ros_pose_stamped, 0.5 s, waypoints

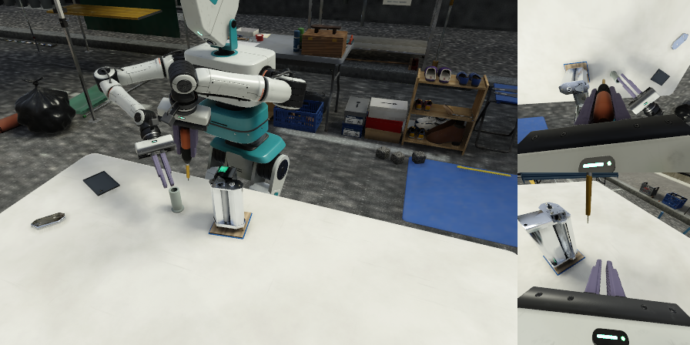R 479 40 165, 40 69 -60, 87 -50 0, 12. L 498 177 351, -16 -27 -95, 42 -89 18, 29. Base. Camera 1114 838 887, -68 -45 -58, -54 84 -2
right_pose: {position: {x: 0.4793, y: 0.0396, z: 0.1655}, orientation: {x: -0.774, y: -0.449, z: -0.386, w: 0.225}}
right_gripper: {position: 0.0117}
left_pose: {position: {x: 0.4984, y: 0.1768, z: 0.3506}, orientation: {x: 0.966, y: 0.203, z: -0.107, w: 0.118}}
left_gripper: {position: 0.0294}
base: {forward: 0.0000, left: 0.0000, turn_left: 0.000}

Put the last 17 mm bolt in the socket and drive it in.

right_pose: {position: {x: 0.4790, y: 0.0399, z: 0.1654}, orientation: {x: -0.774, y: -0.449, z: -0.386, w: 0.224}}
left_pose: {position: {x: 0.4363, y: 0.2127, z: 0.3826}, orientation: {x: 0.981, y: 0.191, z: -0.015, w: 0.020}}
left_gripper: {position: 0.0194}
base: {forward: -0.0002, left: 0.0000, turn_left: 0.000}
